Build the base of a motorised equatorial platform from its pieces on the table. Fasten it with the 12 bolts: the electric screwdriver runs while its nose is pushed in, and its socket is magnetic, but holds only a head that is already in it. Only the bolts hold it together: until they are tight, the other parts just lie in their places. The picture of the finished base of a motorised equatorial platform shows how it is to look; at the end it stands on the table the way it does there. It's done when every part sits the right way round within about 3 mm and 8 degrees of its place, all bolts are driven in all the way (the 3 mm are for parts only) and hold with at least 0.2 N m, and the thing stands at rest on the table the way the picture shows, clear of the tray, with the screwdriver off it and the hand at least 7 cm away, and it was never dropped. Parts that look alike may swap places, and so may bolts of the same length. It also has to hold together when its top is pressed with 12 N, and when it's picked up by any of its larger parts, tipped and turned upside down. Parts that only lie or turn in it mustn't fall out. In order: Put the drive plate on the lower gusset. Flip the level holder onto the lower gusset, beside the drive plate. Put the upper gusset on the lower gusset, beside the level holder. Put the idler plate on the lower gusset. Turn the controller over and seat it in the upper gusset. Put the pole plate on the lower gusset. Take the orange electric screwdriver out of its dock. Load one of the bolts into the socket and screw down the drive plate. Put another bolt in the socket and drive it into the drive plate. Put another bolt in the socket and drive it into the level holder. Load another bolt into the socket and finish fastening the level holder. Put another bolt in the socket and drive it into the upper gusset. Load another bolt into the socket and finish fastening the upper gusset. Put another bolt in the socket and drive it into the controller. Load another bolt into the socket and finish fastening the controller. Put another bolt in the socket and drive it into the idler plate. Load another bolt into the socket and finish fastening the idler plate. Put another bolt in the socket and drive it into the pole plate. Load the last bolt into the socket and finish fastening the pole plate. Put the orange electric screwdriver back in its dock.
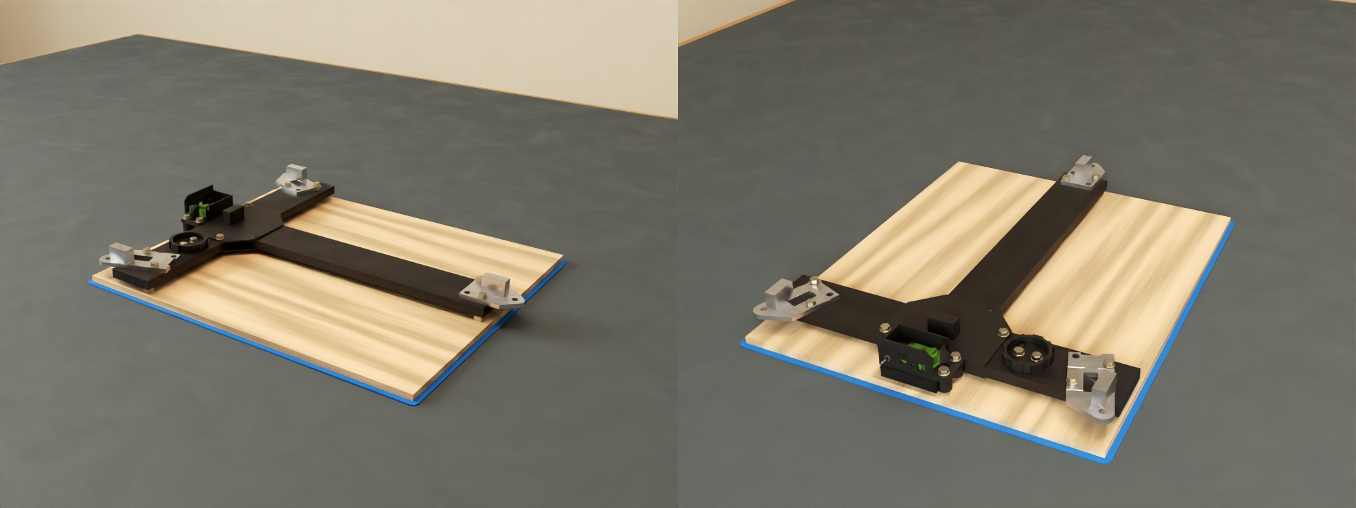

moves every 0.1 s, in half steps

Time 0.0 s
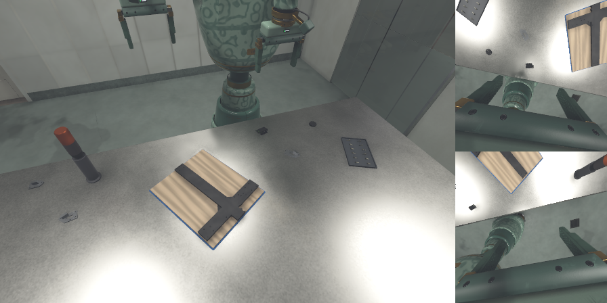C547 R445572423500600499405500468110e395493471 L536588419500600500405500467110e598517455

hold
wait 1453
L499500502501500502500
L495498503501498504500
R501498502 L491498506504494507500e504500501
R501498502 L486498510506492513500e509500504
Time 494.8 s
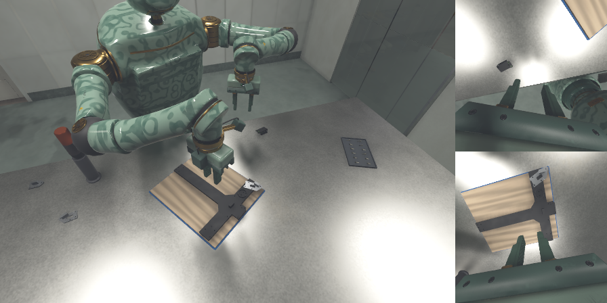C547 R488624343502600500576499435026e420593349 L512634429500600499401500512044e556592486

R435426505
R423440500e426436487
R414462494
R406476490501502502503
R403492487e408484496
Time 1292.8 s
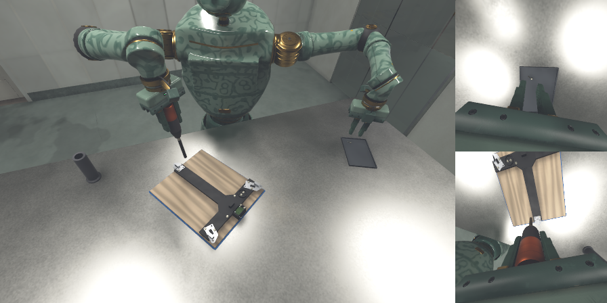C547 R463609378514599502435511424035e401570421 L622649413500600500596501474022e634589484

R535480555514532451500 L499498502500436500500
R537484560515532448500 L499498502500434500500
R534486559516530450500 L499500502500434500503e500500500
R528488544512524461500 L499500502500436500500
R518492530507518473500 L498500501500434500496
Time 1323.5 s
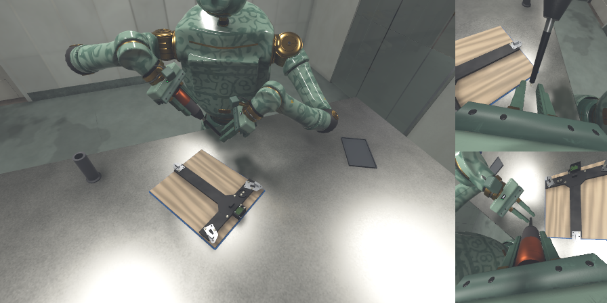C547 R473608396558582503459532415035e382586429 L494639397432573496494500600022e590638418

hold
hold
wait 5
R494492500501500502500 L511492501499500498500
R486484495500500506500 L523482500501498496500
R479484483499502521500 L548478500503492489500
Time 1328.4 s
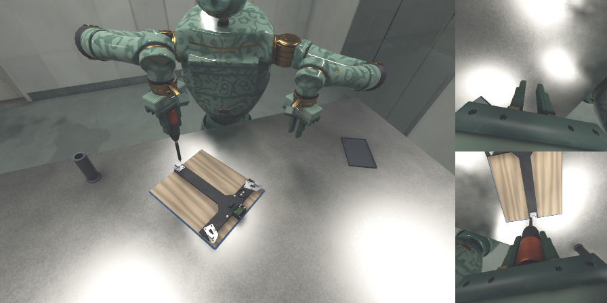C547 R460614379499600500443499418035e402569421 L556635396500600500442500582022e618598428

hold
hold
hold
hold
hold
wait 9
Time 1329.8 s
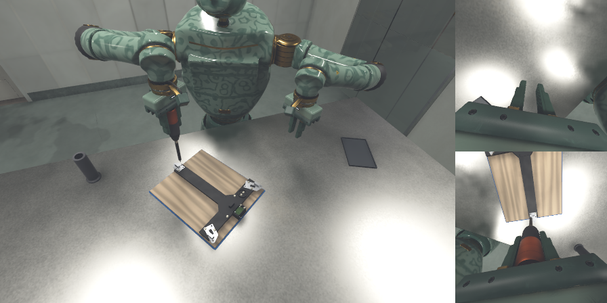C547 R460614379499600500443499418035e402569421 L556635396500600500442500582022e618598428

hold
hold
hold
hold
hold
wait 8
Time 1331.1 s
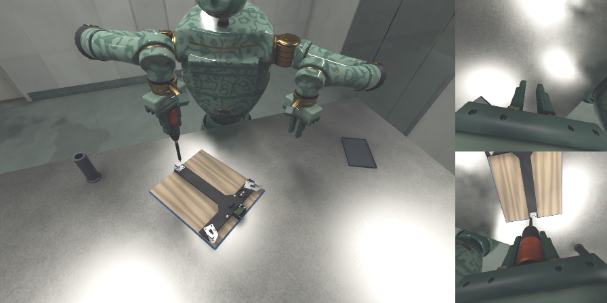C547 R460614379499600500443499418035e402569421 L556635396500600500442500582022e618598428

hold
hold
hold
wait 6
R499502502
R499512502
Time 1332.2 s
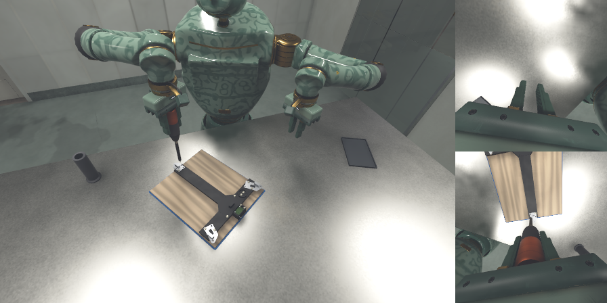C547 R460615379499600500443499418035e402569421 L556635396500600500442500582022e618598428

R501518504
R501518504
R501512504
R499506502
hold
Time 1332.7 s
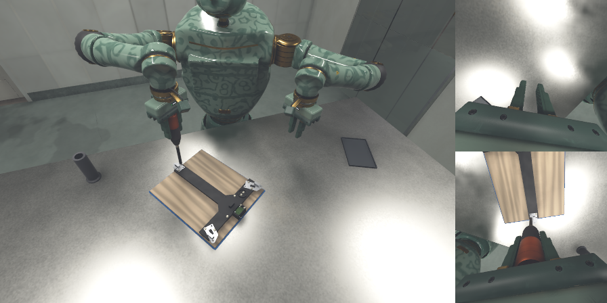C547 R460619379499600500443499418035e401572420 L556635396500600500442500582022e618598428

R504498499
hold
R499498504
R495498505
R496498499
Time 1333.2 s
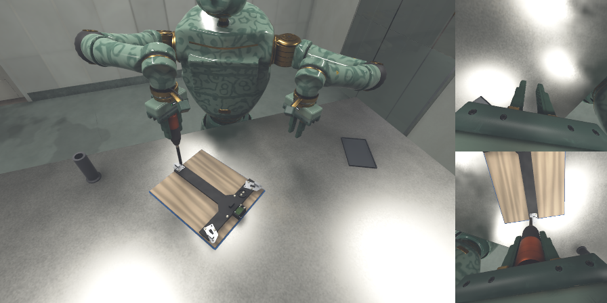C547 R460619379499600499443499418035e401572420 L555634396500600500442500582022e618598428

R499500496
R506500500
R505498505
R498496507
R495496503
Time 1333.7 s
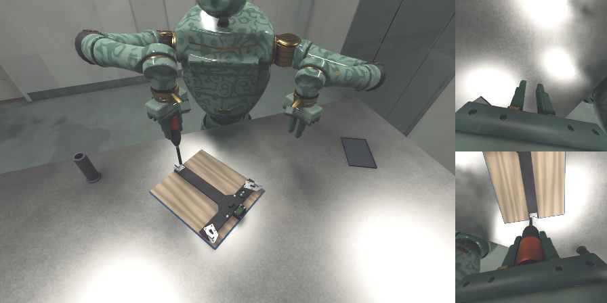C547 R460619379498600499443499418035e401572420 L556635396500600500442500582022e618598428

R499496496
R503496497
R505496505
R504496507
R499496504
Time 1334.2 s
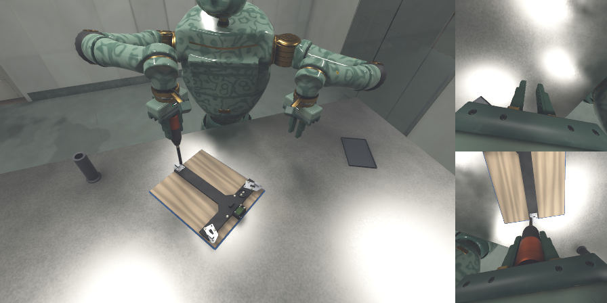C547 R460619379498600499443498418035e401572420 L556635396500600500442500582022e618598428

R498498501
hold
hold
hold
hold
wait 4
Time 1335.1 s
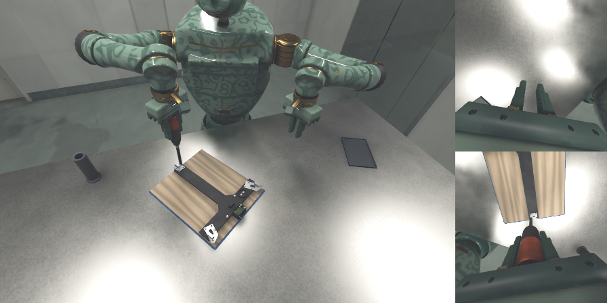C547 R460620379498600500443499418035e401572420 L556635396500600500442500582022e618598428

hold
hold
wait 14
R500498500
R500500500
R501504502
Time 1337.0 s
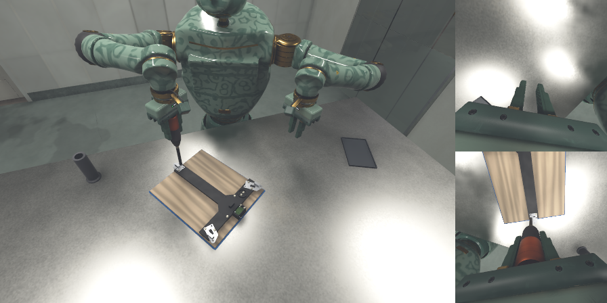C547 R460620379498600500443499418035e401573420 L556635396500600500442500582022e618598428

R502506501
R502506501
R500510500 L500500500
R500510500
hold
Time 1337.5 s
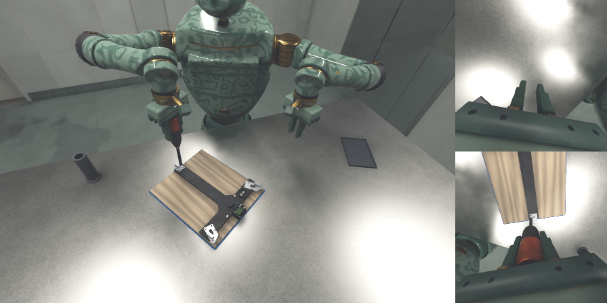C547 R460621379498600500443499418035e401573420 L556635396500600500442500582022e618598428

hold
hold
R498506501
hold
hold
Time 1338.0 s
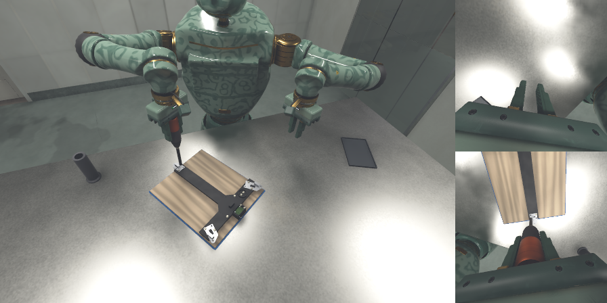C547 R460621379498600500443499418035e401573420 L556635396500600500442500582022e618598428

R500506500499500498500
hold
R502506499
hold
hold
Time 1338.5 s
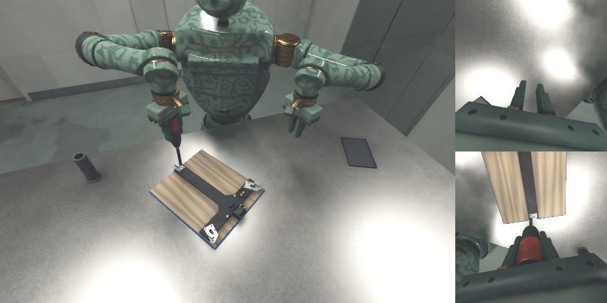C547 R460621379498600500443499418035e401573420 L556635396500600500442500582022e618598428

R501506502
hold
hold
R502506499
hold
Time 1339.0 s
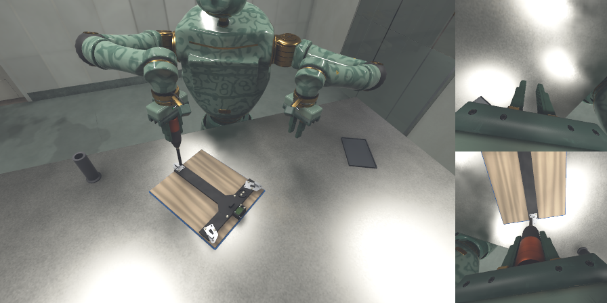C547 R460622379498600500443499418035e401574420 L556635396500600500442500582022e618598428

hold
hold
R500506500
R500508500
hold
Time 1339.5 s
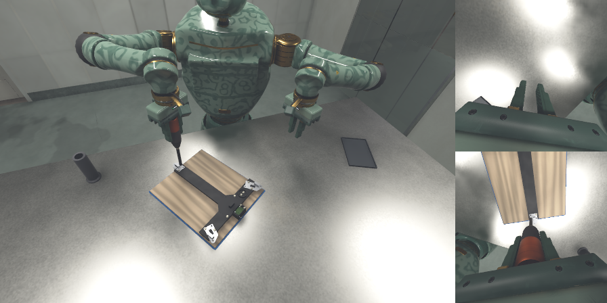C547 R460622379498600500443499418035e401574420 L556635396500600500442500582022e618598428

hold
hold
hold
hold
hold
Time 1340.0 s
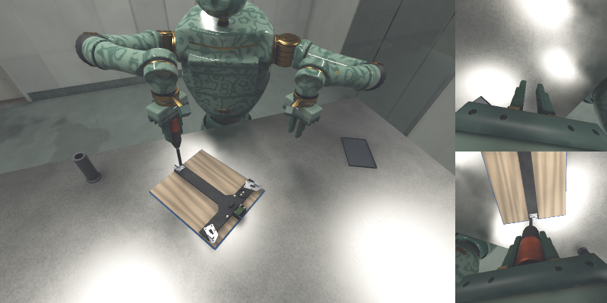C547 R460622379498600500443499418035e401574420 L556635396500600500442500582022e618598428

R500506500
hold
hold
hold
R500508500
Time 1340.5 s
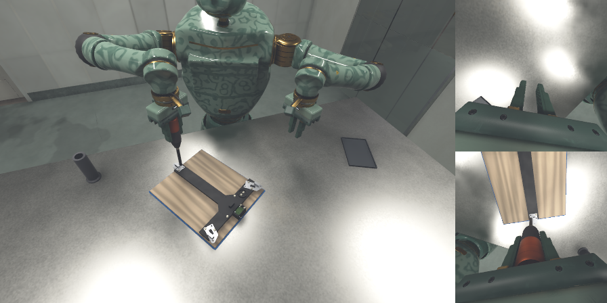C547 R460622379498600500443499418035e401574420 L556635396500600500442500582022e618598428

hold
hold
hold
hold
hold
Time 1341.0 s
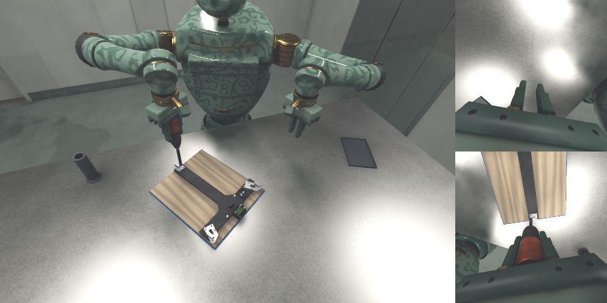C547 R460622379498600500443499418035e401574420 L556635396500600500442500582022e618598428

hold
hold
R502508501
hold
hold
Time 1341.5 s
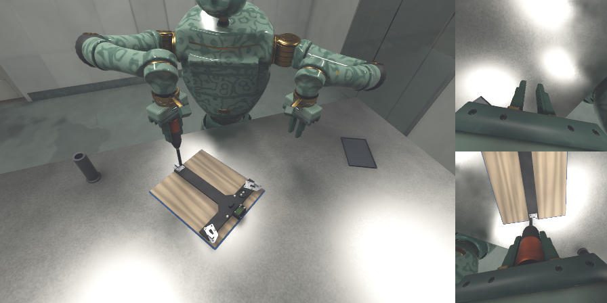C547 R460622379498600499443498418035e401574420 L555635396500600500442500582022e618598428

hold
hold
hold
hold
hold
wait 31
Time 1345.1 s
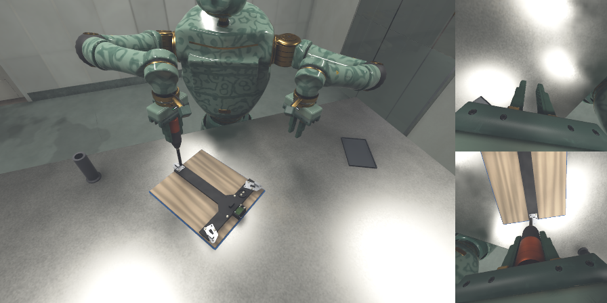C547 R460622379498600499443498418035e401574420 L556635396500600500442500582022e618598428

hold
hold
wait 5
R500502500
R500488500
R500470500
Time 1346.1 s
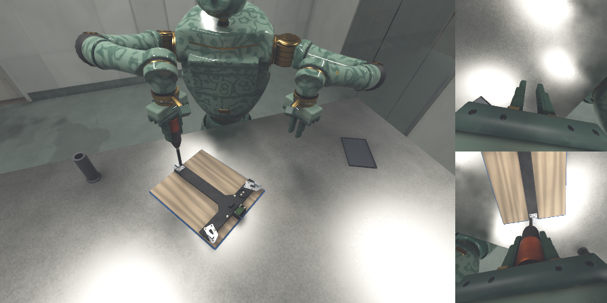C547 R460621379498600500443499418035e401573420 L556635396500600500442500582022e618598428

R500450500
R490450501499498498500
R468492498500494500500
R445530494500492500500
R429544490500492500500
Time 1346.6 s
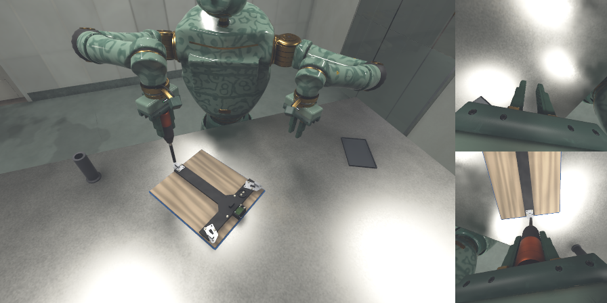C547 R453617378499600500446499416035e397573422 L556635396500600500442500582022e618598428

R423536492500492500500
R417520493500492500500
R411506493501492502500
R409496491499492502500
R411486491498492501500
